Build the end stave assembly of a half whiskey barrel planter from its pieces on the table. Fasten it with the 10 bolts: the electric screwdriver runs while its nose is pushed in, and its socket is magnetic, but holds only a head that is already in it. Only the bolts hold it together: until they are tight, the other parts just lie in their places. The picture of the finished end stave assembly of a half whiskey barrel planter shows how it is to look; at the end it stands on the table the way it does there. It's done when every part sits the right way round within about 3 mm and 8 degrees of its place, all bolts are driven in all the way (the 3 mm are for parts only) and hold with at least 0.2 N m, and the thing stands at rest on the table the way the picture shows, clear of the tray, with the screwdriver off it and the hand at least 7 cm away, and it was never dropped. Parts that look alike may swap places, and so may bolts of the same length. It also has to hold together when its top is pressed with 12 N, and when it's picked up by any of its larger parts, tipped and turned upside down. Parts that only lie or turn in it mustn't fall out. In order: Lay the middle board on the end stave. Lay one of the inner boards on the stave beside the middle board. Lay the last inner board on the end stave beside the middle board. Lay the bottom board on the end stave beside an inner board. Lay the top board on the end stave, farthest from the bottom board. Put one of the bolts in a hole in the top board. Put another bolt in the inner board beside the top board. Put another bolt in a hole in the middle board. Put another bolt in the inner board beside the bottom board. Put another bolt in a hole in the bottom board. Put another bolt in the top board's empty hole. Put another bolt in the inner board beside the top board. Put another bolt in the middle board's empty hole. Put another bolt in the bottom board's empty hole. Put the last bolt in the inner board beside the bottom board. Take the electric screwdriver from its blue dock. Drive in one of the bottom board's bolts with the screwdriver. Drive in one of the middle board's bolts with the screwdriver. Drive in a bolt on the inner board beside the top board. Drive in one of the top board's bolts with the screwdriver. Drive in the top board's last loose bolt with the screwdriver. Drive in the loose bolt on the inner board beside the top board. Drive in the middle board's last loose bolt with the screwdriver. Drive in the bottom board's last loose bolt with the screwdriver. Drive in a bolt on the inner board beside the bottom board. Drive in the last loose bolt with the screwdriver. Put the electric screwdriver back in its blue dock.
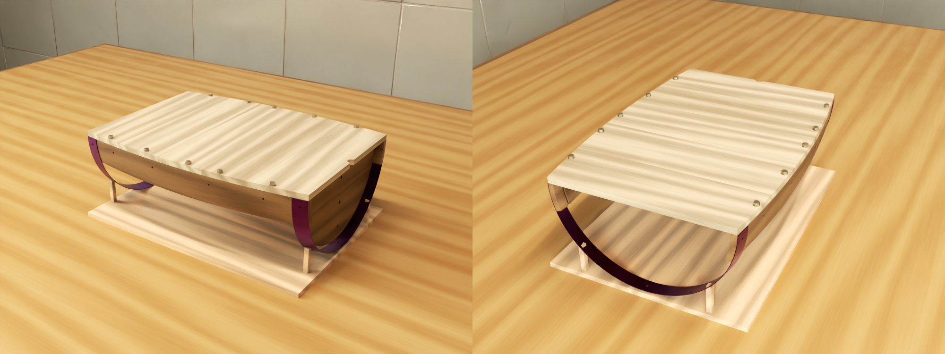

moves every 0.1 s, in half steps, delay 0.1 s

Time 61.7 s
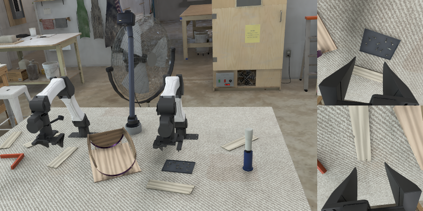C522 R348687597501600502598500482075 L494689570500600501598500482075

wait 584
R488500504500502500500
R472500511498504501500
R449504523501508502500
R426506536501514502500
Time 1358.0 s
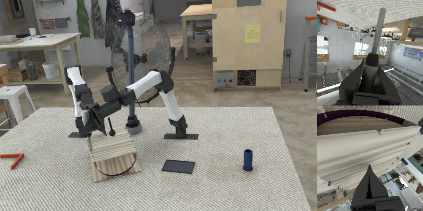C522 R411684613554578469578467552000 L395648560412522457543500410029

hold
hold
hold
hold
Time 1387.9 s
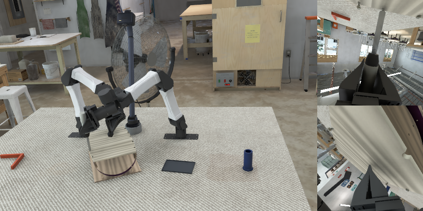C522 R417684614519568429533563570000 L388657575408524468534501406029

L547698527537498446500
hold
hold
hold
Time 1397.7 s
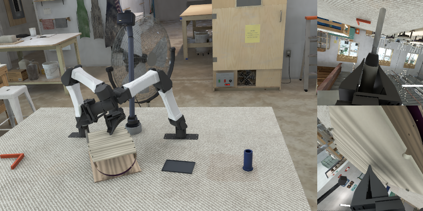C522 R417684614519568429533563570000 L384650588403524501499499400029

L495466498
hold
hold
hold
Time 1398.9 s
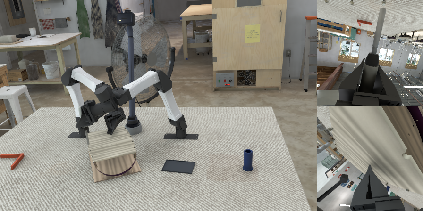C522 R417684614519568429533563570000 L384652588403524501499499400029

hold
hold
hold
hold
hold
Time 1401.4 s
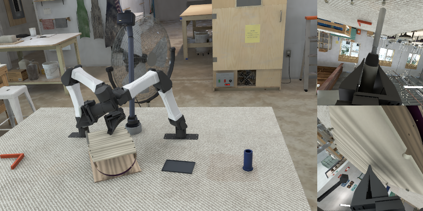C522 R417684614519568429533563570000 L384652588403524501499499400029

hold
hold
hold
hold
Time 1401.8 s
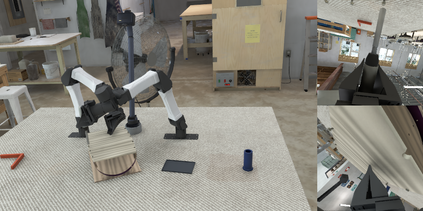C522 R417684614519568429533563570000 L384652588403524501499499400029

hold
hold
hold
hold
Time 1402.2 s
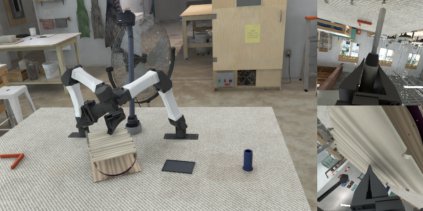C522 R417684614519568429533563570000 L384652588403524501499499400029

hold
hold
hold
hold
hold
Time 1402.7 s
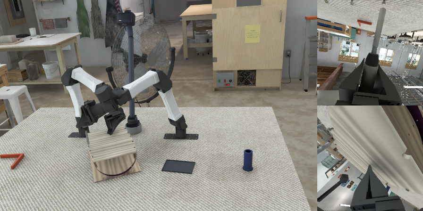C522 R417684614519568429533563570000 L384652588403524501499499400029

hold
hold
hold
hold
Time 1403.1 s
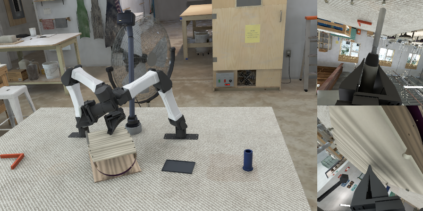C522 R417684614519568429533563570000 L384652588403524501499499400029

hold
hold
hold
hold
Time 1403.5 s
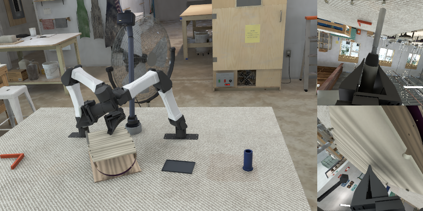C522 R417684614519568429533563570000 L384652588403524501499499400029

hold
hold
hold
hold
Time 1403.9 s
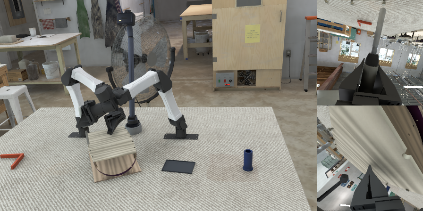C522 R417684614519568429533563570000 L384652588403524501499499400029

hold
hold
hold
hold
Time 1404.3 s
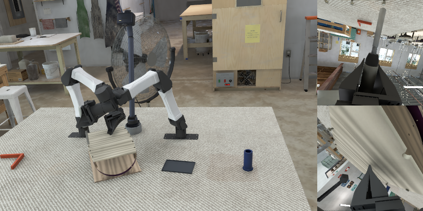C522 R417684614519568429533563570000 L384652588403524501499499400029

hold
hold
hold
hold
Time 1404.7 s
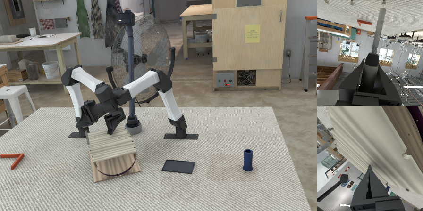C522 R417684614519568429533563570000 L384652588403524501499499400029

hold
hold
hold
hold
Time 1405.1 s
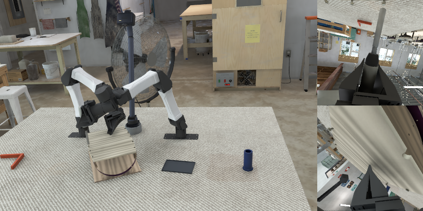C522 R417684614519568429533563570000 L384652588403524501499499400029

hold
hold
hold
hold
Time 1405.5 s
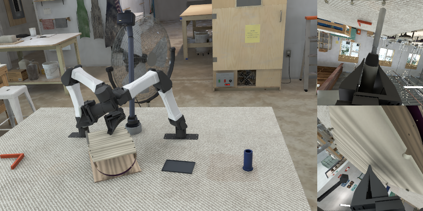C522 R417684614519568429533563570000 L384652588403524501499499400029

hold
hold
hold
hold
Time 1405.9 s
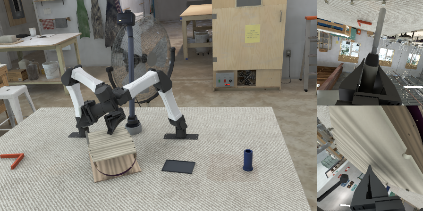C522 R417684614519568429533563570000 L384652588403524501499499400029

hold
hold
hold
hold
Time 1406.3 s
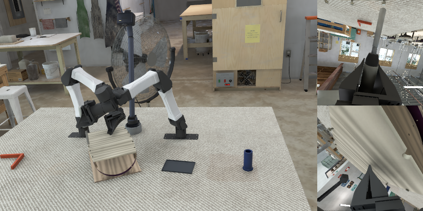C522 R417684614519568429533563570000 L384652588403524501499499400029

hold
hold
hold
hold
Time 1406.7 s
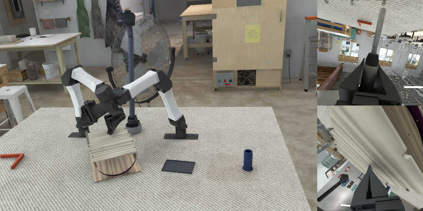C522 R417684614519568429533563570000 L384652588403524501499499400029

hold
hold
hold
hold
hold
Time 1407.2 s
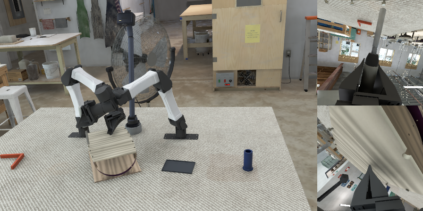C522 R417684614519568429533563570000 L384652588403524501499499400029

hold
hold
hold
hold
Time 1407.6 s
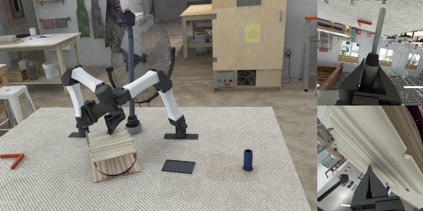C522 R417684614519568429533563570000 L384652588403524501499499400029

hold
hold
hold
hold
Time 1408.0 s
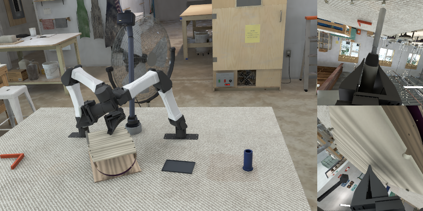C522 R417684614519568429533563570000 L384652588403524501499499400029

hold
hold
hold
hold
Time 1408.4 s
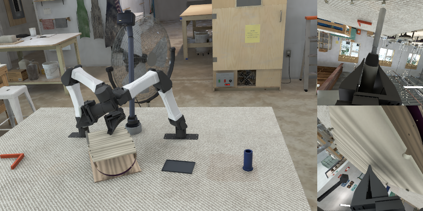C522 R417684614519568429533563570000 L384652588403524501499499400029

hold
hold
hold
hold
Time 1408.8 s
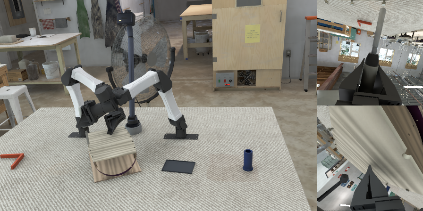C522 R417684614519568429533563570000 L384652588403524501499499400029

hold
hold
hold
hold
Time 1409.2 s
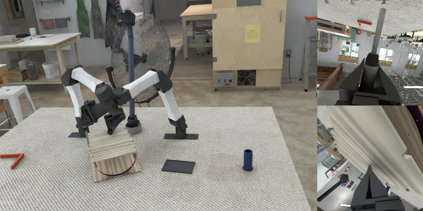C522 R417684614519568429533563570000 L384652588403524501499499400029

L493456499490504515500
L488460504
L487462509491504514500
L488464504
